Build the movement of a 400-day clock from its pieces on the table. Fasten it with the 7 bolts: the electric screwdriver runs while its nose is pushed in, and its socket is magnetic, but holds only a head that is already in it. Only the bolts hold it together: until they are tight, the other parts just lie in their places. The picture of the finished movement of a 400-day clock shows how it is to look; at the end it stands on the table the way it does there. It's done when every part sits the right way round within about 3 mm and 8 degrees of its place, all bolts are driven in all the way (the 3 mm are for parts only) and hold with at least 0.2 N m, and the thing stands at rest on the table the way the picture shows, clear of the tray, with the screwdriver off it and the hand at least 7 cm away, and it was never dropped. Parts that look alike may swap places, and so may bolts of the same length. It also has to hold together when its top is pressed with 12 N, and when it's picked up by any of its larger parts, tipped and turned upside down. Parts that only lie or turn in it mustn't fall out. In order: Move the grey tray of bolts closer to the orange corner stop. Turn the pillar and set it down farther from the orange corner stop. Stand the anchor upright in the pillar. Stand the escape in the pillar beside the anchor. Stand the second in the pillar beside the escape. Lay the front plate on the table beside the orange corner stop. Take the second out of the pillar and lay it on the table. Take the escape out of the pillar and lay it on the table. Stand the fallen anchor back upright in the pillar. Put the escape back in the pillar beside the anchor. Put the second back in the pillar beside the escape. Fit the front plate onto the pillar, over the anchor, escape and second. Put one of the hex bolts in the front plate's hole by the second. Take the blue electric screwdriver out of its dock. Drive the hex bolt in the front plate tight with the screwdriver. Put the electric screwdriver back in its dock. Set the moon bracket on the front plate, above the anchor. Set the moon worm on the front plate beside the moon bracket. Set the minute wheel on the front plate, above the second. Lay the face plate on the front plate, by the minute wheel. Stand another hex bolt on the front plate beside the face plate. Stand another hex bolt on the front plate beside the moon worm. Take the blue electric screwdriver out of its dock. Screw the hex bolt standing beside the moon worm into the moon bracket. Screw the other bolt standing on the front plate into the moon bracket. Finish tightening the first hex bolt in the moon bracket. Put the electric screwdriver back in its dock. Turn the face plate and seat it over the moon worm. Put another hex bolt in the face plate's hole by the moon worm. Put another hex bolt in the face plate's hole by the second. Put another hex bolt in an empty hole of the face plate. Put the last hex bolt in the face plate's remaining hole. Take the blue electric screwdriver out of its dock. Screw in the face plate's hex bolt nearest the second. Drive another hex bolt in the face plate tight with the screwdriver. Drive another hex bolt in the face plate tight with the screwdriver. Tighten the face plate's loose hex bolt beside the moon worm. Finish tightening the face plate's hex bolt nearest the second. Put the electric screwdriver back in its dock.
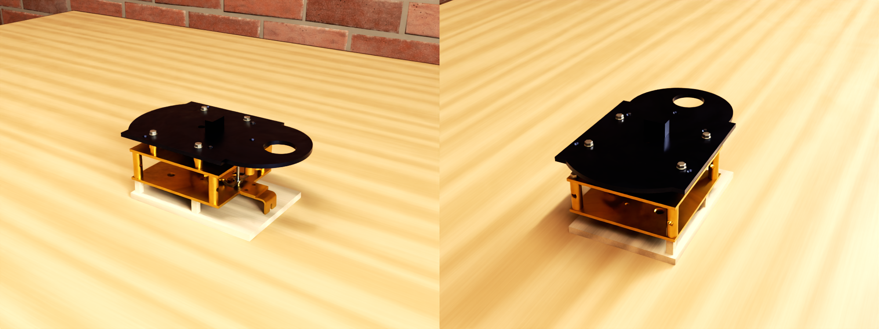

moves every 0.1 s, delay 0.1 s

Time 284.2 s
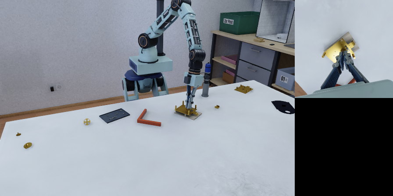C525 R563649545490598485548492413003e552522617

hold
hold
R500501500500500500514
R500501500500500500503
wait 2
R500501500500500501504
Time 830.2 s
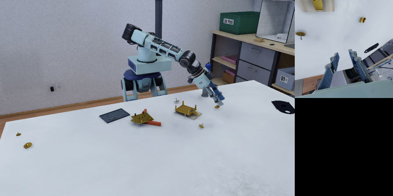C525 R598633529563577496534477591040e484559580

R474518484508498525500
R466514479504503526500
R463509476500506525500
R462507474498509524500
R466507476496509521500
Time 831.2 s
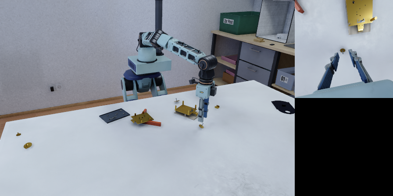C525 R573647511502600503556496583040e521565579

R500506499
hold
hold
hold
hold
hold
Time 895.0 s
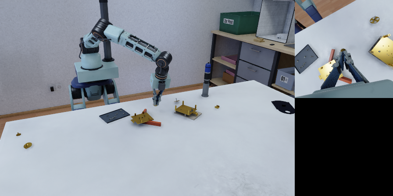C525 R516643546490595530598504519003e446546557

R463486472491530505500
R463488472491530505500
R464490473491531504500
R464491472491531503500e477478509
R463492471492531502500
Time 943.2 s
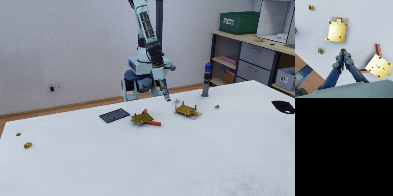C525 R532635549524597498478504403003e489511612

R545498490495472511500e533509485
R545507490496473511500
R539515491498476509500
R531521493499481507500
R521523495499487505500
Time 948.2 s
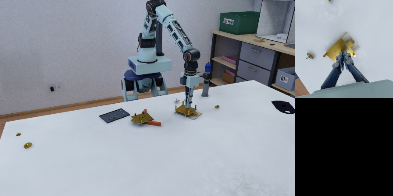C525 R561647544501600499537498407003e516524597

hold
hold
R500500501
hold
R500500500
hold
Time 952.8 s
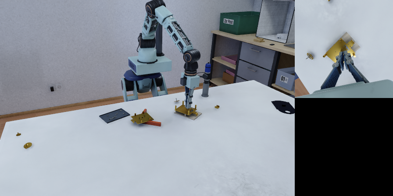C525 R561648544501600499537499407003e515525596

hold
hold
hold
hold
hold
R501500500499500500500
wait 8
R500502500
R500503500
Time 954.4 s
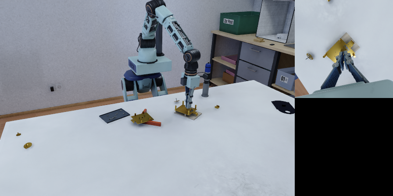C525 R561648544501600499537498407003e515525597

hold
R500501499
hold
hold
hold
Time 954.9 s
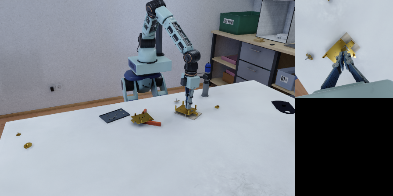C525 R561649544501600499537499407003e515525596

hold
hold
R500501500
hold
hold
hold
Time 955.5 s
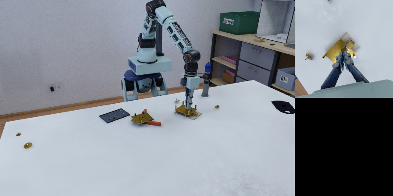C525 R561649544501600499537498407003e515525596

hold
hold
hold
R500501500
hold
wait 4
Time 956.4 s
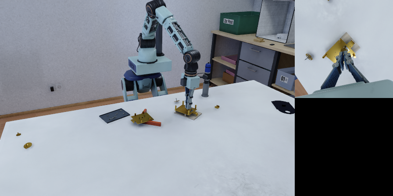C525 R561649544501600499537498407003e516525596

hold
hold
hold
hold
hold
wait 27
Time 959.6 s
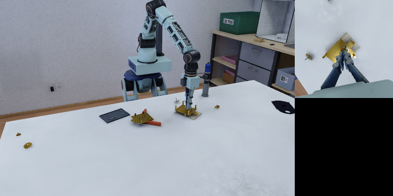C525 R561649544501600499537498407003e515525596

hold
R500501500500501500500
R500501500500504500500
R500501500500507500500
R500501500500509500500
R500500500500510500500
R500500500499511500500
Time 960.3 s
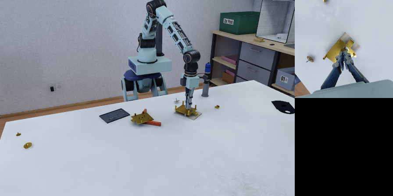C525 R561649544501600499528498404003e516525597

R500500500499511500500
R500501500500509500500
R500500500500507500500
R500500500500504500500
hold
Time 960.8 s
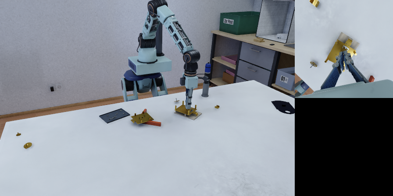C525 R561649544501600498512498401003e518524598

hold
hold
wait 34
R500501500500502500500
R500501500500506500500
R500501501500510500500
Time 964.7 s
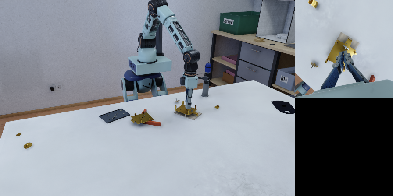C525 R561649544501600498509498400003e518524598

R500501501500512500500
R500501501500512500500
R500501500500512500500
R500501500500510500500
R500500500
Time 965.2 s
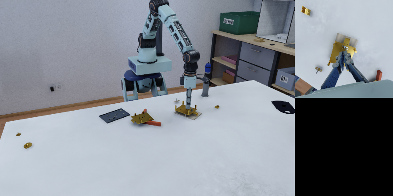C525 R561649544501600498490498401003e520523599

hold
hold
hold
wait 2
Re516497508
hold
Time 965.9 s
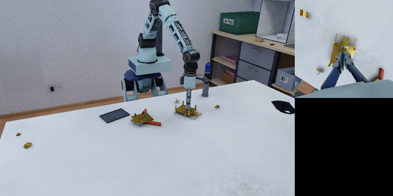C525 R561649544501600498483498401003e521523599

hold
hold
hold
hold
hold
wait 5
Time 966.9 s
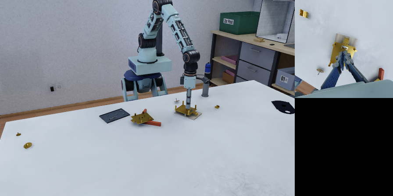C525 R561649544501600498483498401003e525522601

hold
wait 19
R500501500500504500500
R500501500500508500500
R500501500500511500500
R500501501500513500500
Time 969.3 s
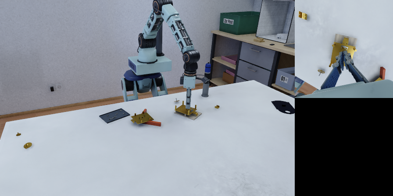C525 R561649544501600498479498402003e525522602

R500501501499513500500
R500501500500511500500
R500501500500507500500
hold
hold
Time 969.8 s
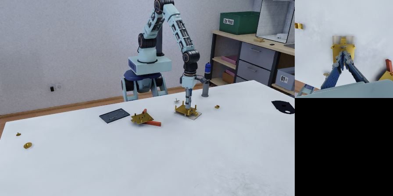C525 R560649544500600498459498409003e527522603

hold
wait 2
Re514500506
hold
R500501500500500501500
hold
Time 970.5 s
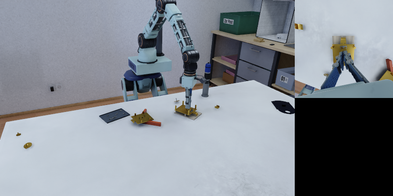C525 R560649544501600498458498409003e530522605

hold
hold
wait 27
R500500500500503500500
R500501500500508500500
R500501500500511500500
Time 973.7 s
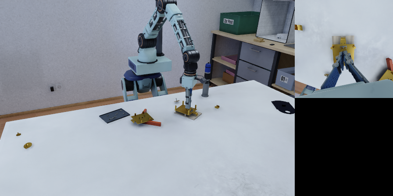C525 R560649544500600498456498410003e531522605

R500500501500513500500
R500501501500513500500
R500501501500511501500
R500500500501506501500
R500501500501503500500
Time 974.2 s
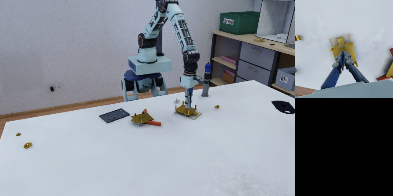C525 R560649545500600498437498422003e533521606

R500501500500501500500
hold
hold
hold
Re510501505
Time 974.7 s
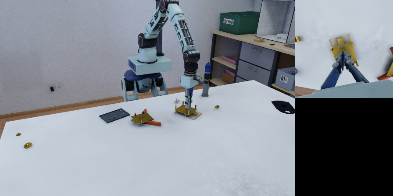C525 R560649545499600498436498423003e533522606

hold
hold
hold
hold
hold
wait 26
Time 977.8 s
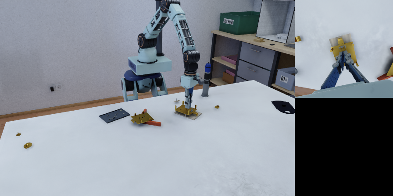C525 R560649545500600498436498423003e536522607

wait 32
R500501500500501500500
R500501500500505500500
R500500500500510500500
R500501501500513500500
R500501501500513500500
R500500501500512500500
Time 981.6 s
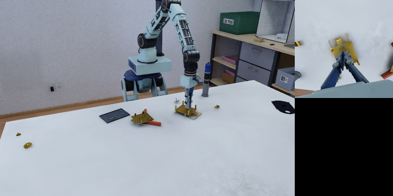C525 R560649545500600498427499432003e537522608

R500500500500510500500
R500501500
hold
hold
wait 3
Re511503504
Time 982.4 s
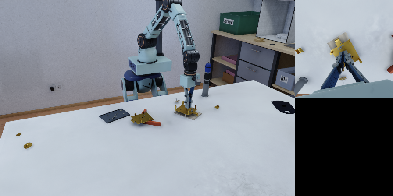C525 R560649545500600498418499443003e538522609

hold
hold
hold
hold
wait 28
R500501500501504500500
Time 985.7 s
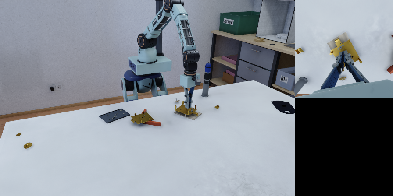C525 R560649545500600498418499443003e541522610

R500500500501508500500
R500501500500511500500
R501501501500513500500
R501501501500513501500
R501500501500511501500
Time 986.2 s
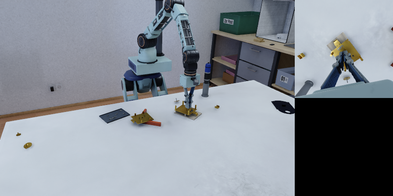C525 R560649545500600499410499456003e542523611

R500501500500507500500
hold
hold
hold
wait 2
Re508502504
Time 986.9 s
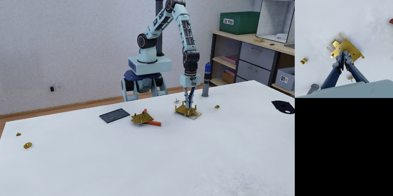C525 R560649545499600499406499466003e543523611

hold
hold
hold
hold
hold
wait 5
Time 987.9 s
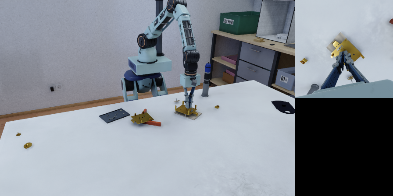C525 R560649545499600499406499466003e545523612

hold
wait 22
R500500500500496500500
R500501500500493500500
R499501500500491500500
R500500500500492500500
